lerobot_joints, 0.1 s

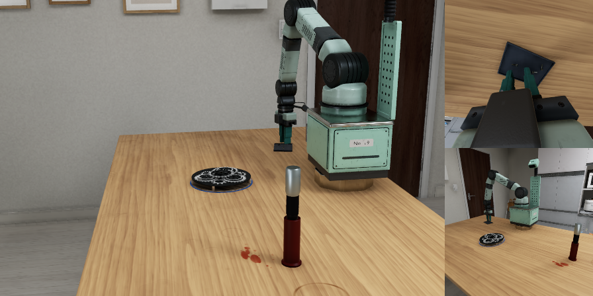R joints 77 54 -2 110 6 16 -102, 92 -463 39, 0 1 -100, 33 -94 0, 24. Camera 613 1656 594, -11 -96 -26, -99 12 -2
{"j1.pos": 76.7, "j2.pos": 54.3, "j3.pos": -1.8, "j4.pos": 109.7, "j5.pos": 5.9, "j6.pos": 16.3, "j7.pos": -102.5, "grip.pos": 25}

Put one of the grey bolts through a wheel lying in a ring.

{"j1.pos": 78.4, "j2.pos": 54.4, "j3.pos": 0.7, "j4.pos": 109.4, "j5.pos": -1.5, "j6.pos": 16.5, "j7.pos": -111.2, "grip.pos": 25}
